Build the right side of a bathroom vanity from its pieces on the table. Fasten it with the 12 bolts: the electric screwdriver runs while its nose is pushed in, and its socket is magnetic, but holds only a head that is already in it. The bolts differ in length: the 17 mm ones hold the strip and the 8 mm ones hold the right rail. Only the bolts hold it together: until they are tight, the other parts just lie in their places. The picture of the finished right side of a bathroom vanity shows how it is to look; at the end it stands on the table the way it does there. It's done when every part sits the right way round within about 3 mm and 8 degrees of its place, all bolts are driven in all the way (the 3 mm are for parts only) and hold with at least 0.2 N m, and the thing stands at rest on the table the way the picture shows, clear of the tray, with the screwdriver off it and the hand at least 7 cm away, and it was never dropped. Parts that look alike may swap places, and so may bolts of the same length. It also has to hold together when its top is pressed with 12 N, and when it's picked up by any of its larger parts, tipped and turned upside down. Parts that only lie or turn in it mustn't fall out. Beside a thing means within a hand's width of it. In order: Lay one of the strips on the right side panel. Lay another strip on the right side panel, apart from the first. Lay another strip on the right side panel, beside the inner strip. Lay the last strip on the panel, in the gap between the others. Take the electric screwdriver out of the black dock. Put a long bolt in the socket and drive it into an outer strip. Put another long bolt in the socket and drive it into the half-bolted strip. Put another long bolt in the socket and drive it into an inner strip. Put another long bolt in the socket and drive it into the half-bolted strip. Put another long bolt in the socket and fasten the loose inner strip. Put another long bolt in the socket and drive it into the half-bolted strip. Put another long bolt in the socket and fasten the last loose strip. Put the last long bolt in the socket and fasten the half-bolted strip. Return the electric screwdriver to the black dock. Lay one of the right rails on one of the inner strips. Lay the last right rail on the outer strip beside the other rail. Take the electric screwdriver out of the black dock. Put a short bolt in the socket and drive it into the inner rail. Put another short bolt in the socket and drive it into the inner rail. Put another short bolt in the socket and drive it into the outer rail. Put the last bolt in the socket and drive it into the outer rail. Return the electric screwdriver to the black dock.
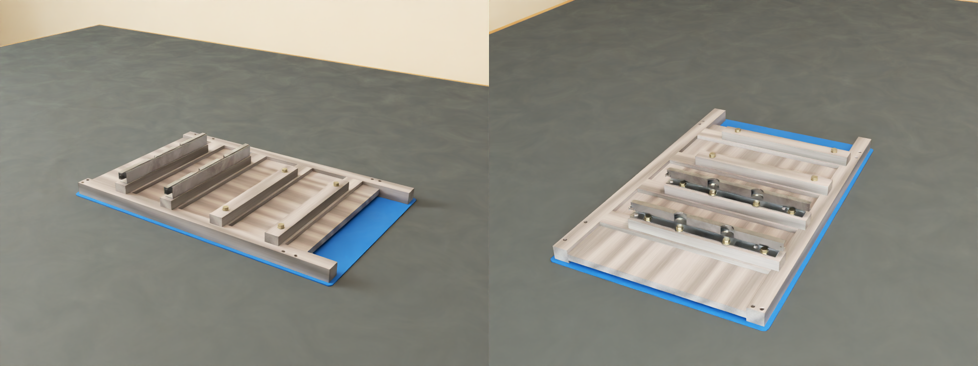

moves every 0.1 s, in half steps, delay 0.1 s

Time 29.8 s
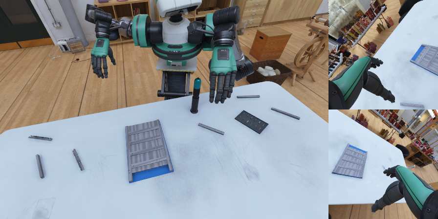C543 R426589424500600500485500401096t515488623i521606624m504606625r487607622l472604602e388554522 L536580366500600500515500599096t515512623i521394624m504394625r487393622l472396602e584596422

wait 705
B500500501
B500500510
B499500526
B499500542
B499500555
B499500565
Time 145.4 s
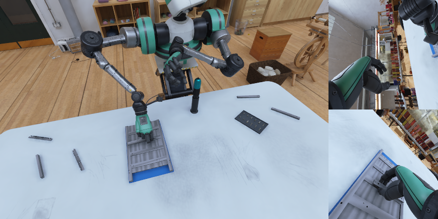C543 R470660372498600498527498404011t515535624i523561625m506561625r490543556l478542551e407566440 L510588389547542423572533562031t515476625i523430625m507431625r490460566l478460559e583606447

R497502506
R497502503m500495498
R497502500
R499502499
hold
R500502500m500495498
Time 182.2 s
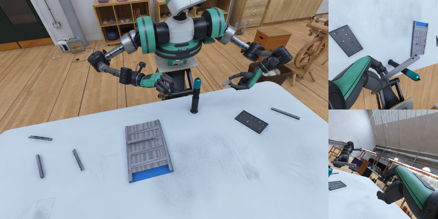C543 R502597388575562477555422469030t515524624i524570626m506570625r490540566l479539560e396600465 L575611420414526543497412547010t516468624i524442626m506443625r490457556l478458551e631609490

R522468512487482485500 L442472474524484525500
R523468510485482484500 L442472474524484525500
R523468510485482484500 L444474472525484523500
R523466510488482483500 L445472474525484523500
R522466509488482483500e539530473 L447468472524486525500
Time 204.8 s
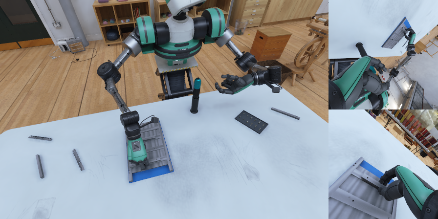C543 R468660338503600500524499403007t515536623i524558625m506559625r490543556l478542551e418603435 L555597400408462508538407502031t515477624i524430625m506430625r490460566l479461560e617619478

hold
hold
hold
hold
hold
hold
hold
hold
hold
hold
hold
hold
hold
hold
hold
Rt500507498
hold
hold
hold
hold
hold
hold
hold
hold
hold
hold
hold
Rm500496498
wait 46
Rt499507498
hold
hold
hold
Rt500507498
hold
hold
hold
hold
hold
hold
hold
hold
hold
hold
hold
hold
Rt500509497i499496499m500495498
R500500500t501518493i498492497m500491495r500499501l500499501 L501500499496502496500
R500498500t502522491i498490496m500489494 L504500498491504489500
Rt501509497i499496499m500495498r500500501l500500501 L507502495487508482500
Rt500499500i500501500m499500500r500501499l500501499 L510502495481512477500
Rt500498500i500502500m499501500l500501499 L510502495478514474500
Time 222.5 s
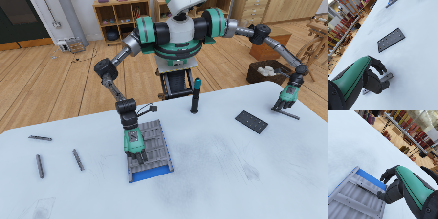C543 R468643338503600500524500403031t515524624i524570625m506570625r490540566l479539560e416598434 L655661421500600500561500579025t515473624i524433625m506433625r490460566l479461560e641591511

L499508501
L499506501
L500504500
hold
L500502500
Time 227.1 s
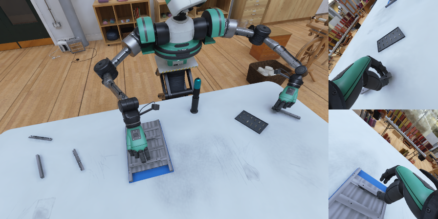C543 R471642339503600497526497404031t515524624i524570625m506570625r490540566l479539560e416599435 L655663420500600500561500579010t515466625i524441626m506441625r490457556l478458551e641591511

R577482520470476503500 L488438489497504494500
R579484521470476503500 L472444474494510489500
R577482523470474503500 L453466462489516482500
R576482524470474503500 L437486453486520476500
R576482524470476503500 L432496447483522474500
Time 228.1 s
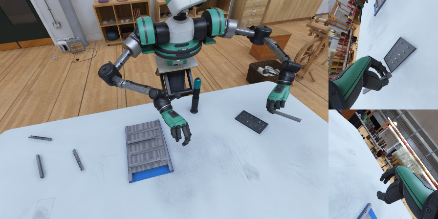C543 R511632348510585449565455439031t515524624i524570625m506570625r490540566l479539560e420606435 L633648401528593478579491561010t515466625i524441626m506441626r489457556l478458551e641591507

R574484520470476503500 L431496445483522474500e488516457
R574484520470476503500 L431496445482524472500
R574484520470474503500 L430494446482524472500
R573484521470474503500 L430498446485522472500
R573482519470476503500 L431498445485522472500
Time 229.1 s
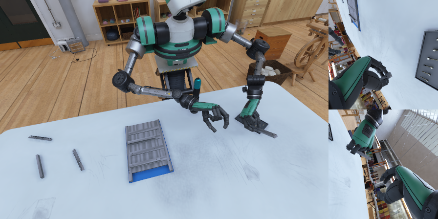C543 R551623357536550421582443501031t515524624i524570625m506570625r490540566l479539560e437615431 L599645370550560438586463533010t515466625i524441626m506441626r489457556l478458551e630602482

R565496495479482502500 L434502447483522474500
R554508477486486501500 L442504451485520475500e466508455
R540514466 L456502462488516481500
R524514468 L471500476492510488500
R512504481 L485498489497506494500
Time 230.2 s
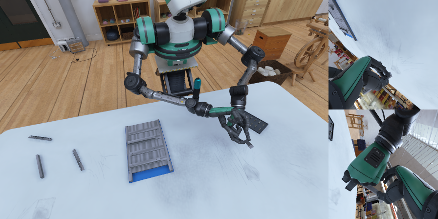C543 R568623352547538420581446522031t515524624i524570625m506570625r490540566l479539560e453616426 L581645355547538420581446523010t515466625i524441626m506441626r489457556l478458551e619605468

R499500501
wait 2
Li498507497
Lm500507497
hold
Li499507498
Lm499506497
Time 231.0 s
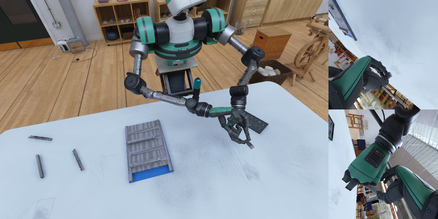C543 R568623352546538420582446522031t515524624i524570625m506570625r490540566l479539560e453616426 L581645355547538420581446523010t515466625i524441625m507441626r489457556l478458551e620605468

hold
hold
hold
hold
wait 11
R504502493500498500500
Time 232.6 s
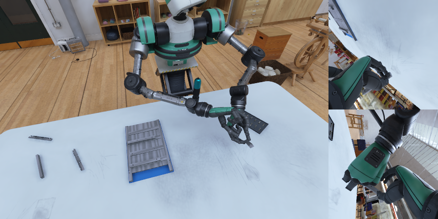C543 R568623352546538420581446522031t515524624i524570625m506570625r490540566l479539560e453616426 L581645355547538420581446523010t515466625i524441625m506441625r489457556l478458551e620605468

R508506477506494500500
R513510466510492501500
R513512460513492501500
R516512463510492501500
R514512470
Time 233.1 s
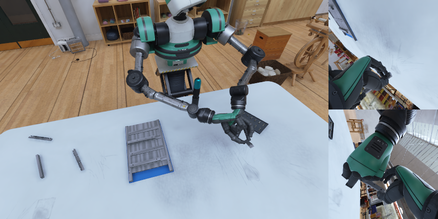C543 R571626345551544426580445522031t515524624i524570625m506570625r490540566l479539560e457609422 L581645355547538420581446523010t515466625i524441625m506441625r489457556l478458551e620605468

R515510478503498500500
R514512483
R511508485
hold
hold
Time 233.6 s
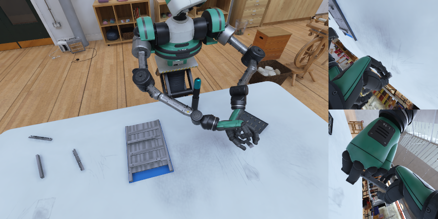C543 R574629340552545427580445523031t515524624i524570625m506570625r490540566l479539560e466606421 L581645355547538420581446523010t515466625i524441625m506441625r489457556l478458551e619605468

hold
Rt500505500i500496500m500495500
hold
Ri500495500m500495500
Rt500503500i500499500m500499500
Rt501507498i500497499m500497499r500500498l500500498
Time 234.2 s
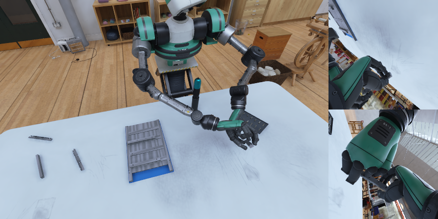C543 R574629340552545427580445523021t515529624i524565625m506565625r490540566l479539560e466606421 L581645355547538420581446523010t515466625i524441625m506441625r489457556l478458551e619605468

Rt501508498i499496499m500497499r500500497l500500497
Rt501506499r500500497
Ri500498500r500500497l501500497
Rt500503500i500498500m500498500r500500497 Lt501487496
Rt500504499m500497499l500501498
Ri500497499m500496499r500500497l500500498
Rt500505499i500497499l500500498
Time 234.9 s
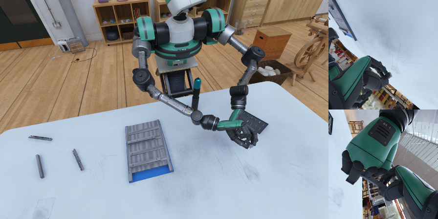C543 R574629340552545427580445523012t516535623i523562625m506562625r490540560l479540554e466606421 L581645355547538420581446523010t515466625i524441625m506441625r489457556l478458551e620605468

Rr500501497l500501498
Rl500501498
Rr500501498
Ri499497500r500501498l500501499
hold
Rt500506498r500501499
Ri500496499m500496499r499502499l500501499
hold
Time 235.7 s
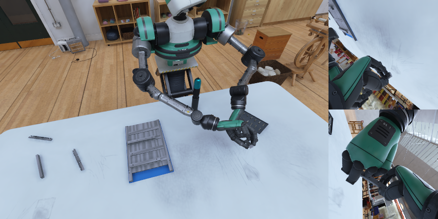C543 R574629340552545427580445523011t516535624i523561625m506562625r490542556l479542551e466606421 L581645355547538420581446523010t515466625i524441625m506441625r489457556l478458551e620605468

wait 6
Lt502487496
hold
Rt501507498
hold
Lt501488497
Lt501495499i499503499m500503499
Lt500501500i500499500m500499500
hold
Lt500501500i500498500m500498500
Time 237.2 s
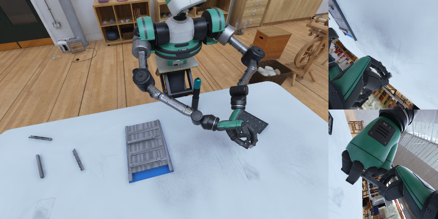C543 R574629340552545427580445523011t516535624i524561625m506561625r489543556l478542551e466606421 L581645355547538420581446523011t515467625i524441625m506441625r489457556l478458551e620605468

Lt500502500i500498500m500498500
Lt500503500i500497500m500497500
Rm500497499 Lm500498500r500500501
Lt500501500i500499500m500499500l500501504
Lr500502506l500501503
Lr500501504l501502506
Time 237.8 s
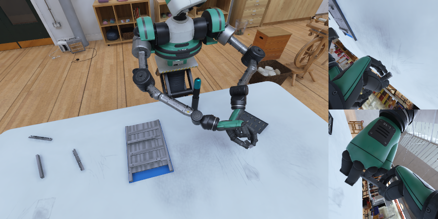C543 R574629340552545427580445523011t516535624i524561625m506561625r489543556l478542551e466606421 L581645355547538420581446523019t515471625i524437626m506437626r490457556l478458551e620605468

Lt500505500i500494500m500495500r500502506l501501504
Lt500506499i500493500m500493500r500500503l500500503
Lm500494500l500500502
Lr500500502
hold
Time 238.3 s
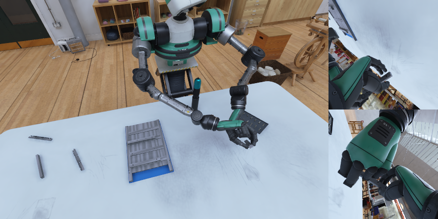C543 R574629340552545427580445523011t516535624i524561625m506561625r489543556l478542551e466606421 L581645355547538420581446523029t515475624i524431626m506431626r490458563l478460558e620605468

Ll501500501
L499496504r500501501
L496494510
L492492517r500501501
L488490522
L484486526
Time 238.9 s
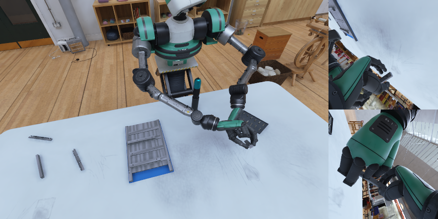C543 R574629340552545427580445523011t516535624i524561625m506561625r489543556l478542551e466606421 L580644356547538420581446523031t515476624i524430626m506430626r490460566l479461559e620605469

L481486529
R489502503499496504500 L480486530
R475504509499488510500 L480486530
R454506517499482516500 L483486528
R437508526499476518500 L487488523
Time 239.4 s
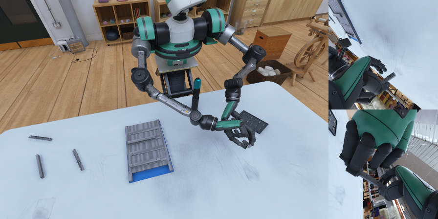C543 R572630341553546429581447526011t516535624i524561625m506561625r489543556l478542551e464604420 L576640364547538420581446523031t515476624i524430626m506430626r490460566l479461559e623605472

R426510530498472523500t501507498 L489490517
R423508530499470524500 L492492514
R425506528501468525500
R427508528501468525500 L499498504
R429506530500468527500
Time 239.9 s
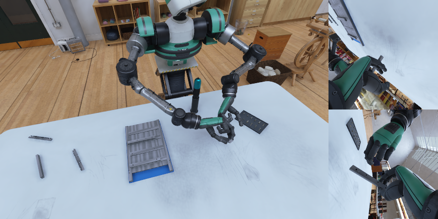C543 R556632348558555440581462544011t516535624i524561625m506561625r489543556l478542551e448590417 L573638368547538420581446523031t515476624i524430626m506430626r490460566l479461559e624605473

R430506531498470526500
R429506530499470524500
R429508532499468524500
R428508531500468527500
R428508531500468527500
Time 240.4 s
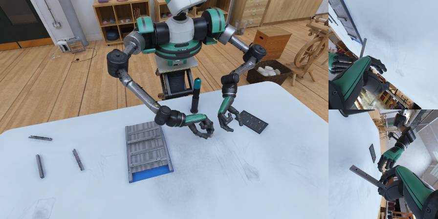C543 R536635357559568457572481567011t516535623i524561625m506561625r489543556l478542551e439580418 L573638368547538420581446523031t515476624i524430626m506430626r490460566l479461559e624605473

R426508530501470525500
R429508530501470525500
R432510527501470525500
R434510526501468525500
R437510526501468525500
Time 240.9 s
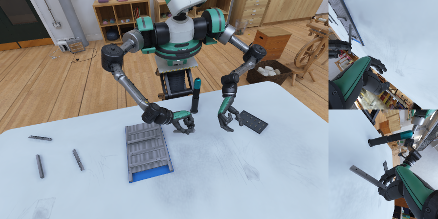C543 R517638365552580471554495584011t516535623i524561625m506561625r489543556l478542551e435574420 L573638368547538420581446523031t515476624i524430626m506430626r490460566l479461559e624605473

R439508525502470527500
R439510525502470527500
R437508526502470527500
R437508526502470527500
R439510528502470527500
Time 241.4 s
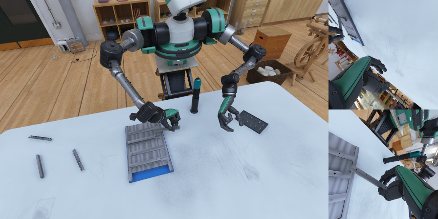C543 R502641372540590484532503595011t516535623i524561625m506561625r489543556l478542551e435570420 L573638368547538420581446523031t515476624i524430626m506430626r490460566l479461559e624605473

R439510528504470525500
R436512528504470525500
R436512528502470527500
R434512526502470527500
R436512525502470527500e492500503
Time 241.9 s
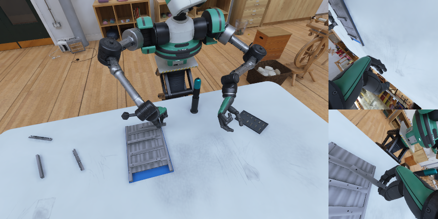C543 R483644380520598495503505600011t516535623i524561625m506561625r489543556l478542551e433567421 L573638368547538420581446523031t515476624i524430626m506430626r490460566l479461559e624605473

R437512524502470527500
R447524522502474521500
R460536517501478517500
R475546512500486511500
R490544505
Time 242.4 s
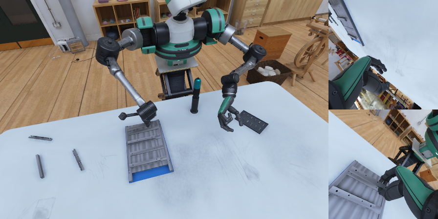C543 R467650386501600499478501598011t516535623i524561625m506561625r489543556l478542551e431568422 L573638368547538420581446523031t515476624i524430626m506430626r490460566l479461559e624605473

R497530500
R500514500
R501502501500500500500
hold
hold
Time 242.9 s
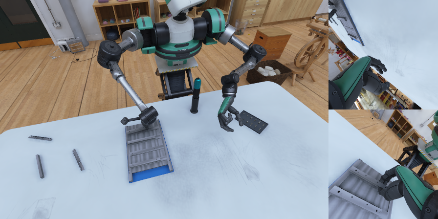C543 R466657386499600499476501597011t516535623i524561625m506561625r489543556l478542551e432571421 L573638368547538420581446523031t515476624i524430626m506430626r490460566l479461559e624605473

hold
hold
hold
R500498500
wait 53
R500500500
R503506500503500508500
R503516500508498518500
R503520500508498518500
R503518500503500511500
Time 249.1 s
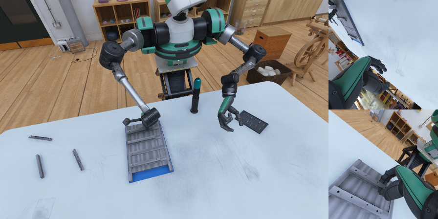C543 R466657387495600501476498597011t516535623i524561625m506561625r489543556l478542551e436572419 L573638368547538420581446523031t515476624i524430626m506430626r490460566l479461559e624605473

R500510500
hold
hold
R500500500
hold
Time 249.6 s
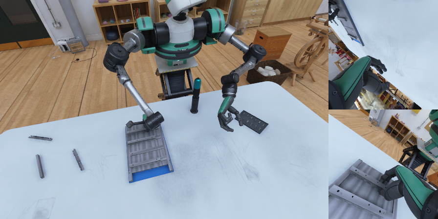C543 R466660386488599503476494597011t516535623i524561625m506561625r489543556l478542551e440574418 L573638368547538420581446523031t515476624i524430626m506430626r490460566l479461559e624605473

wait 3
R500502500
hold
Rm500497500
R501500499
R501500496
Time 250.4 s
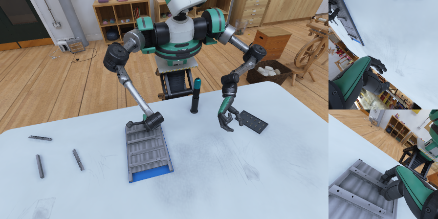C543 R466660387488599503476494597011t516535623i524561625m506561625r489543556l478542551e440574418 L573638368547538420581446523031t515476624i524430626m506430626r490460566l479461559e624605473

R501502496
R501502499
R500502503m499496498
R499502504
R499502504
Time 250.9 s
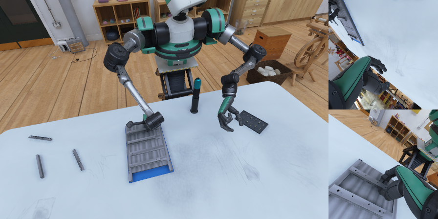C543 R466660386488599503476494597010t516536623i524561625m506561625r489543556l478542551e440574418 L573638368547538420581446523031t515476624i524430626m506430626r490460566l479461559e624605473

R499500504i499496499
R499500501
R499500499t501507498
R500500497
R501500496
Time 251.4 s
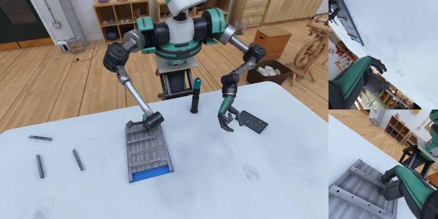C543 R466661387488599503476494597010t516536623i523561625m506561625r489543556l478542551e439574418 L573638368547538420581446523031t515476624i524430626m506430626r490460566l479461559e624605473

R501500499
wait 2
R500502500
Ri500495498
hold
Re471550511
